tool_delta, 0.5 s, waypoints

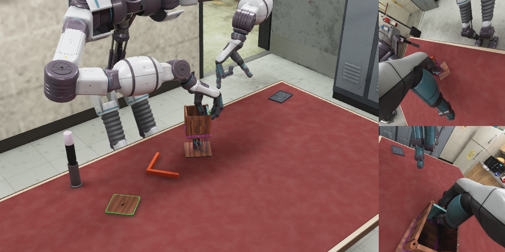R 63 1006 1777, 6 100 0, 100 -6 6, 10, tips 20 38 153, 34 69 155, 8 69 154. L 170 920 1921, 31 91 -27, 94 -27 19, 85, tips 21 14 152, 21 -128 153, 8 -54 93. Base. Camera 1180, -1 51 86, 100 2 0

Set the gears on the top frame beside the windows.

R501506503511499499490t503527491i498490496m499485492 L500500500500500500495t500498501i500501500m500500500 B500500500
